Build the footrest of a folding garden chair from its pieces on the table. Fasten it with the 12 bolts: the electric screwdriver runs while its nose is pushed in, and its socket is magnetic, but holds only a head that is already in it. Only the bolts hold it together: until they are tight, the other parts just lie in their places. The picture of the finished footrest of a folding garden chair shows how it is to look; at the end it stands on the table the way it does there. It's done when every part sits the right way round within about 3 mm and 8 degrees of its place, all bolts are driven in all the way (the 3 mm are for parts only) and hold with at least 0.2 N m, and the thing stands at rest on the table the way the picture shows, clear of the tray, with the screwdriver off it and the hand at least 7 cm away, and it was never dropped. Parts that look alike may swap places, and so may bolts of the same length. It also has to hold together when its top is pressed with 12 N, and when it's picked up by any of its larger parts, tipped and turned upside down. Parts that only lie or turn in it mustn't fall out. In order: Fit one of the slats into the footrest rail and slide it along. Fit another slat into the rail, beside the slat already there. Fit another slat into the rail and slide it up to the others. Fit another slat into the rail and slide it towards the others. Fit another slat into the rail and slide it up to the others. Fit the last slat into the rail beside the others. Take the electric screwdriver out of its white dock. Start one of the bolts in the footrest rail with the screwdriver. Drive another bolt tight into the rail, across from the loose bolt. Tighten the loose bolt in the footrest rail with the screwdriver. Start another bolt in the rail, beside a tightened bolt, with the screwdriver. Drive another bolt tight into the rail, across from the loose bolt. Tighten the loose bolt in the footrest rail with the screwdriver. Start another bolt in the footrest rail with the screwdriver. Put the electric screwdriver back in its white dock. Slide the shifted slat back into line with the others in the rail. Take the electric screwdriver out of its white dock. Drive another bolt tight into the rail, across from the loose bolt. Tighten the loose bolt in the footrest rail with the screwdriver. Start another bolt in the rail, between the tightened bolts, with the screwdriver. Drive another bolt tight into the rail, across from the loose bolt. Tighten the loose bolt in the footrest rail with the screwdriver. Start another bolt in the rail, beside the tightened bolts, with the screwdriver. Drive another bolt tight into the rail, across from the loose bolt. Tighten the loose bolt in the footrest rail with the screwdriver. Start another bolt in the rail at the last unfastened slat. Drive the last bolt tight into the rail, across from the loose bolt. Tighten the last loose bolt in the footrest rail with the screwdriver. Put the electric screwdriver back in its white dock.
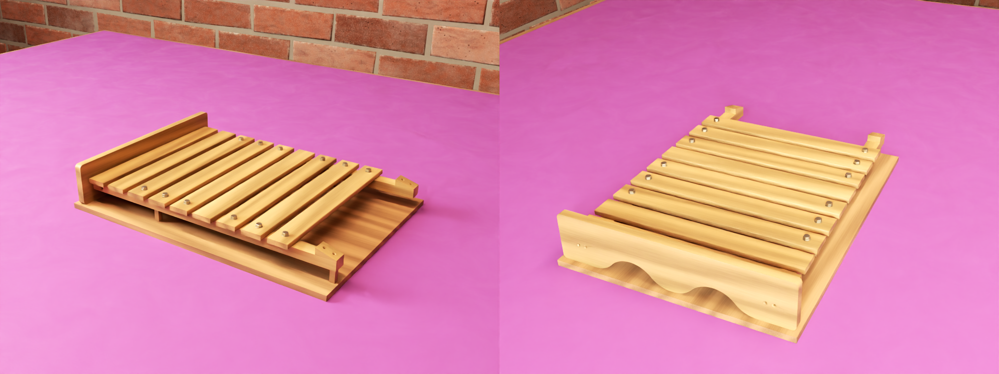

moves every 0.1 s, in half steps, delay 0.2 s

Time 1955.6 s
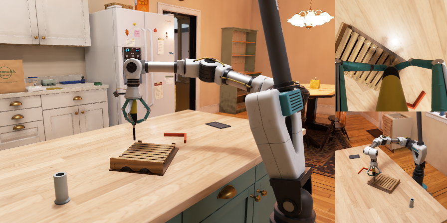C511 R457576552499600500519500598020t500483666i515507666m487507666e548507555

hold
Ri474482477
hold
hold
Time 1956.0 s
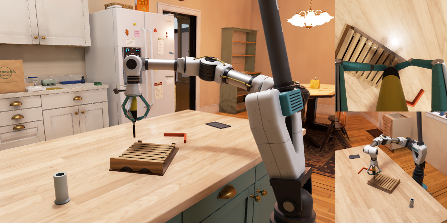C511 R458573552499600500519500598020t500483666i515507666m487507666e548506555

Ri473482476
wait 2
B500496500
Ri474482477 B500488499
B500478499
B499468499
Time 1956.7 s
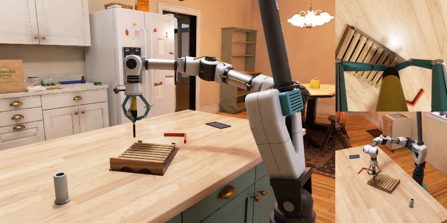C511 R458573552499600500519500598020t500483666i515507666m487507666e550506556

Ri473482476 B499459498
B499452497
B499446497
Ri474482477 B499442497
